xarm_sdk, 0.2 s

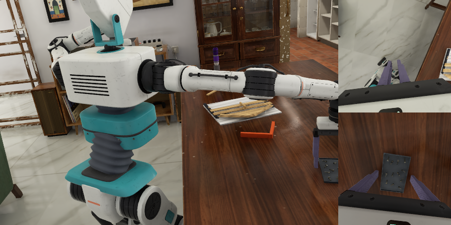R 256 -735 27, -1 0 -100, -27 96 0, 115. L 377 241 265, 0 0 -100, 81 -58 0, 20. Base. Camera -803 -823 663, 76 53 -37, 52 -84 -13
right.set_servo_cartesian([256.2, -734.7, 26.6, 180.0, -0.4, -164.0])
right.set_gripper_position(766)
left.set_servo_cartesian([376.9, 240.7, 265.0, -179.9, -0.1, 54.3])
left.set_gripper_position(131)
base.move(0.0, 0.0, 0.0)

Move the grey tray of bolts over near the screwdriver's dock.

right.set_servo_cartesian([257.1, -735.0, 17.6, 180.1, -0.2, -164.1])
left.set_servo_cartesian([376.8, 241.0, 265.1, -179.9, -0.1, 54.3])
